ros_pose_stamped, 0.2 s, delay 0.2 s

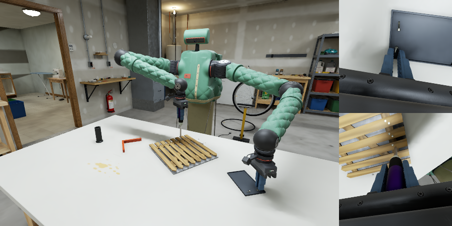R 616 112 183, -2 2 -100, -56 -83 0, 30. L 850 598 29, 6 5 -100, -84 -54 -8, 10. Base. Camera 1536 539 539, -83 -46 -31, -48 88 0
right_pose: {position: {x: 0.6159, y: 0.1118, z: 0.1835}, orientation: {x: -0.956, y: 0.293, z: 0.009, w: 0.005}}
right_gripper: {position: 0.0297}
left_pose: {position: {x: 0.8500, y: 0.5983, z: 0.0287}, orientation: {x: -0.878, y: 0.478, z: -0.015, w: 0.036}}
left_gripper: {position: 0.0102}
base: {forward: 0.0000, left: 0.0000, turn_left: 0.000}

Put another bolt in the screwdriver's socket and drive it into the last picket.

right_pose: {position: {x: 0.6164, y: 0.1113, z: 0.1796}, orientation: {x: -0.956, y: 0.293, z: 0.010, w: 0.005}}
right_gripper: {position: 0.0194}
left_pose: {position: {x: 0.8520, y: 0.5958, z: 0.0205}, orientation: {x: -0.876, y: 0.478, z: -0.024, w: 0.057}}
